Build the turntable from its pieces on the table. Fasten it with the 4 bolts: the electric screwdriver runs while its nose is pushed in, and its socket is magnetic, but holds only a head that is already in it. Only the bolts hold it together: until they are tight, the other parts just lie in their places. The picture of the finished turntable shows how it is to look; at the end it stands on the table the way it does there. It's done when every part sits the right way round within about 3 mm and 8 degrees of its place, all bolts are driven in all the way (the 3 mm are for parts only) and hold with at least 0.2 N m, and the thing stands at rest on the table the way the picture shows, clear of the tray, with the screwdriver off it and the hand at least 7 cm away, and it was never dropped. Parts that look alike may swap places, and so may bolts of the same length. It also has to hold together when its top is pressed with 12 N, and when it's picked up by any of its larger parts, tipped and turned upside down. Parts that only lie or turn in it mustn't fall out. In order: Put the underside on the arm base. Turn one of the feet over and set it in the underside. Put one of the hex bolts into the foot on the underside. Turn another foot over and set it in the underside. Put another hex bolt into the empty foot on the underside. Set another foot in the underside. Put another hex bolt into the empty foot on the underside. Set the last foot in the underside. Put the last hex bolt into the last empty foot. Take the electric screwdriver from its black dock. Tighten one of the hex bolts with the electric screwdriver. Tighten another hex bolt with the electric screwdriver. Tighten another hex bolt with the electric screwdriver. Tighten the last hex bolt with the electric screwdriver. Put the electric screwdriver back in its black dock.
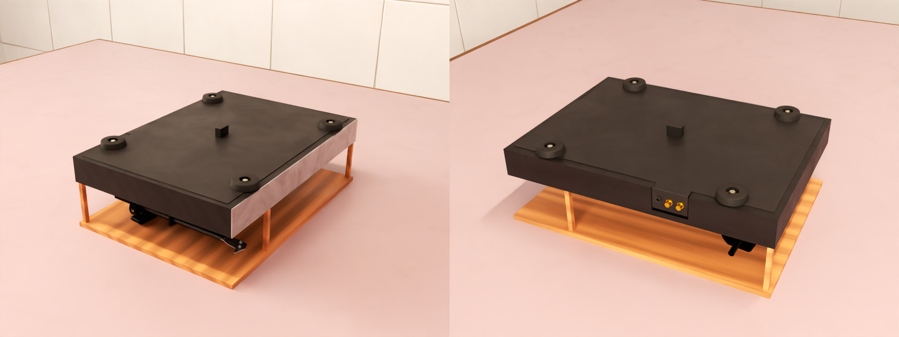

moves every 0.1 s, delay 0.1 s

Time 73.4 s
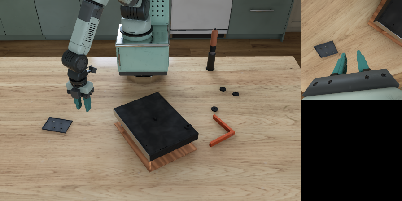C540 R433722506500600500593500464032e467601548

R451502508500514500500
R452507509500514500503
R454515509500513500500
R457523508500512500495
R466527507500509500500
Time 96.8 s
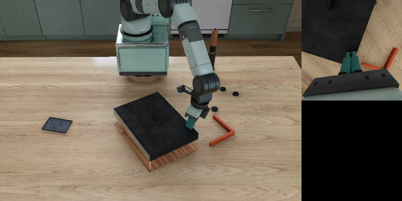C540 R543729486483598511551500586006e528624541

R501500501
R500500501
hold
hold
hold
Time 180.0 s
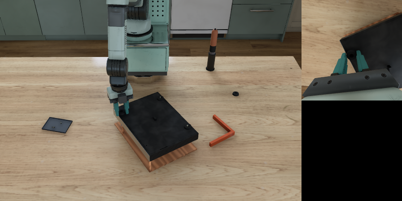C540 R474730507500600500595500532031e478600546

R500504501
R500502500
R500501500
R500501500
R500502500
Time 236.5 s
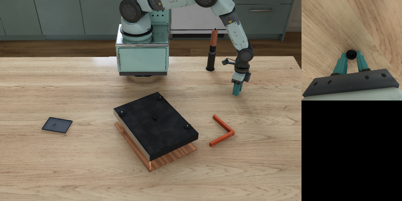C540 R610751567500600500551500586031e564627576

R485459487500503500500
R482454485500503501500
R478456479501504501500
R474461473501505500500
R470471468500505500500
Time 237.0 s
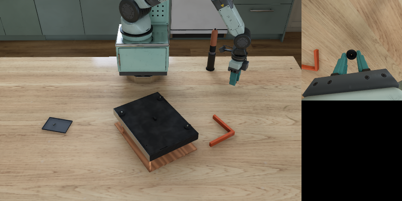C540 R601729558500600500557500582031e552609573

R468480466500506501500
R466488464500507501500
R464495466500507500500
R462498465500507500500
R461499464500507500500
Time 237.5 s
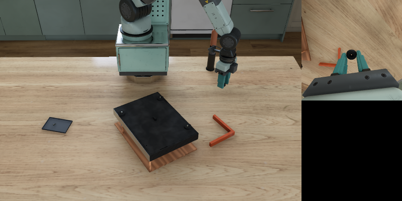C540 R583721540500600500566500575031e537601566

R462498462500507500500
R462498461500507500500
R464499462500507501500
R465501460500507501500
R465500460499507500500
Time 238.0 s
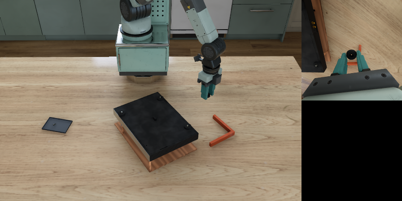C540 R563720520500600501575500566031e525600557

R462499460499507500500
R461499461500507500500
R459499461500507500500
R460500463500507500500
R461501463500507500500
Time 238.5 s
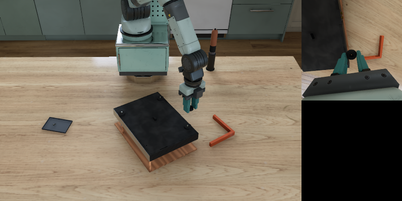C540 R543720499500600500583500556031e513603548

R460500462500507500500
R460498463499507500500
R461499462499507500500
R462501461500507500500
R463501462500507500500
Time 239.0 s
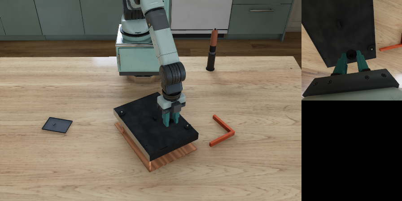C540 R522719478500600500590500545031e501609540

R463500463500507500500
R468503467499506500500
R473508471499505500500
R479512479500504501500
R485514488
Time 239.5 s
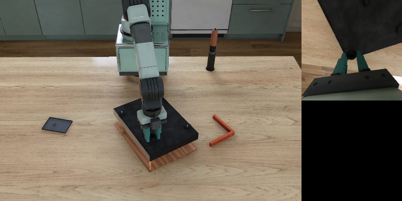C540 R505722461500600500594500534031e492622531

R492511495500501500500
hold
R500500500
hold
hold
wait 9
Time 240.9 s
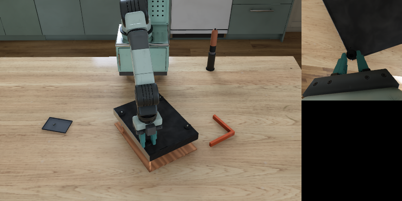C540 R502725459500600500594500533031e491627529

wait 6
R500502501
R499504502
R499505503
R499505503
R499504503
R498504502
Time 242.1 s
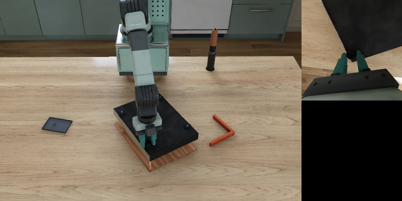C540 R501727460500600500594500533031e491627529

R499505502
R499506503
R499505503
R499505502
R500505501
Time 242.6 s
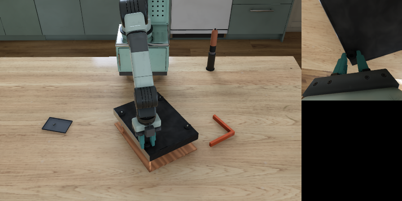C540 R501730461500600500594500533031e490627529

hold
R500502500
hold
R500502500
hold
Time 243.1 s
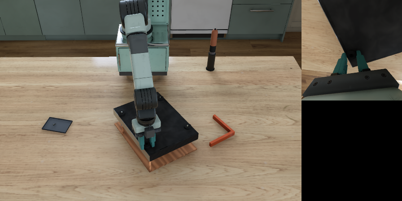C540 R501731461500600501594500533031e490628529

R500501500
R500501500
R500502500500500500515
R500500500500500500509
hold
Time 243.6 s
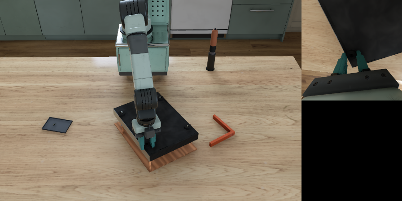C540 R501732461500600500594500533031e490628529

hold
hold
hold
hold
hold
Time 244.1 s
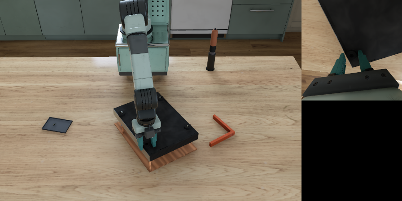C540 R501732461500600500594500533040e490628529

hold
hold
hold
hold
hold
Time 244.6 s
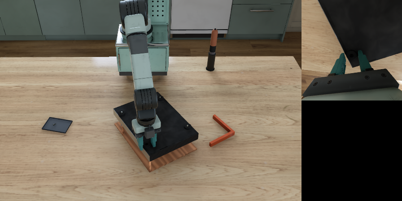C540 R501732461500600500594500533040e490628529

hold
hold
hold
hold
hold
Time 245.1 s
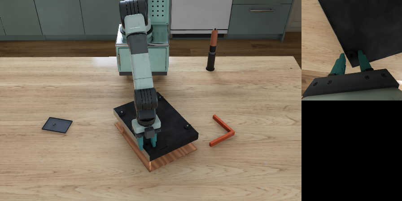C540 R501732461500600500594500533040e490628529

hold
hold
hold
hold
hold
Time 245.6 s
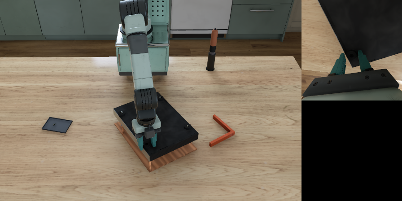C540 R501732461500600500594500533040e490628529

hold
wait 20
R500497500
R498488500500502500500
R495479501500505500500
R489474503500510500500
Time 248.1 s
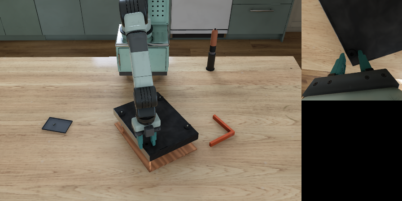C540 R500728461500600500595500531040e490627529

R482477504500516500500
R473484502500523500500
R466493501500529500500
R461499501500532500500
R457500501500535500500
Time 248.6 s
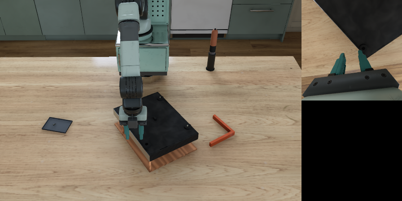C540 R487720463500600500600500492040e486620532

R457501500500535500500
R456501500500535500500
R457500500500534500500
R456499501500535500500
R458500502500535500500
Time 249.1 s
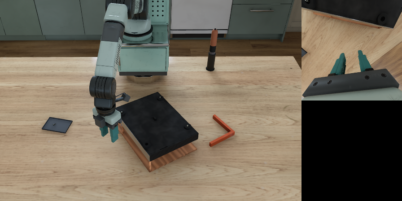C540 R464720463501600500575500434040e479621532

R459500503500534500503
R461500506500534500500
R463500510500535500497
R466501514500535500500
R468501516500534500494
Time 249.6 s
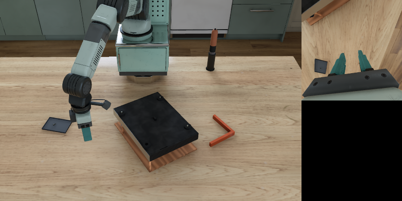C540 R443720466501600500520500402037e471623532

R470500517500535500500
R472501520500535500497
R473501523500535500500
R476501526500534500496
R478500528500534500500
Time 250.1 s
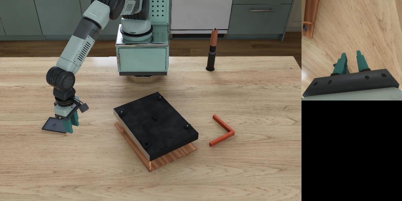C540 R428721477501600499456500410027e467620535

R479499529500535500496
R480499529501534500500
R480501531501534500496
R480502533501535501500
R480503534501535501497
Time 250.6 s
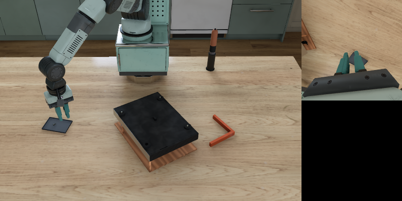C540 R417721493500600499411500454019e466615538

R480506533503535501500
R480511531506534501497
R481517527508531500500
R482521522510527499500
R483524517511524498500
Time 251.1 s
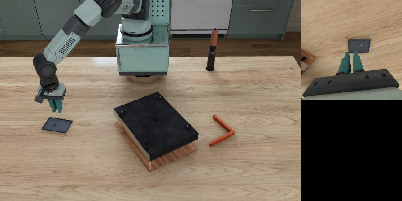C540 R406727509501600509401500514013e464618537

R485527513512521497500
R486529512512518495500
R487530510512516494500
R487528508511514494500
R489525507510512495500
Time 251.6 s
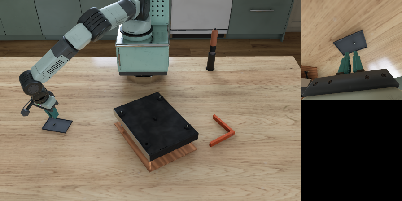C540 R398741515515595528412500547013e453641532

R492519506507509496500
R496511503504505497500
R498505502
hold
hold
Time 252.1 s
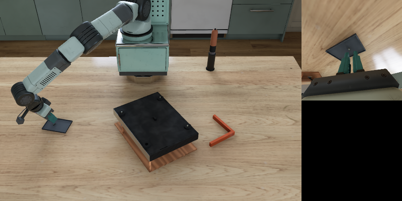C540 R395748517524591535418500557013e443656535

hold
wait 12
R501501500
R502503499500499500500
R502505499
R502506499500498500500
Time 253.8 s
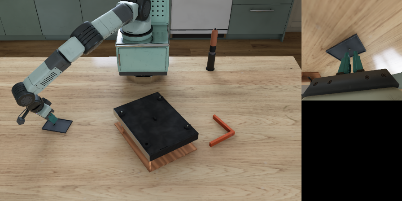C540 R396749517523591535417500556013e443656534

R502506500
R502506500
R501506500
R501506500500499500500
R501505500
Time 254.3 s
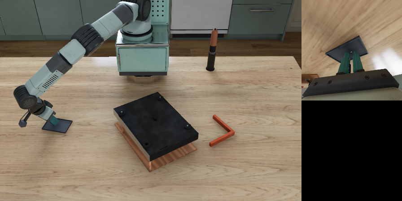C540 R397752517523591535416500555013e443658534

hold
R500501500
R499501500
hold
R500501500
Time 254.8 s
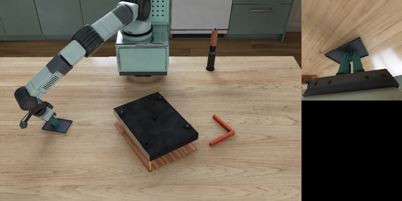C540 R397753517523591535416500554013e443659534

R500500500
hold
hold
hold
hold
R500500500500500500487
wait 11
R500499500
R500495500500498500500
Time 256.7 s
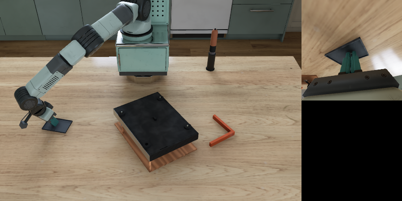C540 R397753517523591535416500554006e443659534

R500493499500495500500
R499494499500488500500
R498498500500480500500
R497500500500473500500
R496500500500469500500
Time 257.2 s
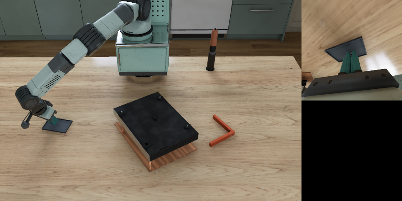C540 R396751517516591538408500539006e446657533

R497500500500467500500
R497499501500467501500
R497500501500468501500
R496499500500469500500
R497500500501471500500
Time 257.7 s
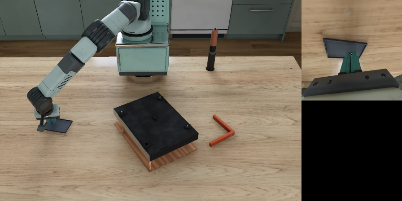C540 R394751517492591541402500481006e456651529

R497500500500475500500
R498503500500483500500
R498505500500492500500
R500505500500497500500
hold
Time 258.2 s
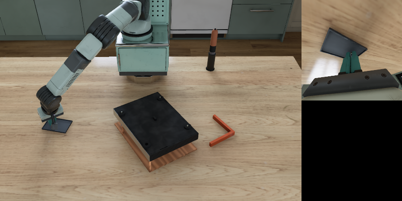C540 R393752517477591535416500446006e461647528

hold
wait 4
R500501500
R500502500
hold
R500501500
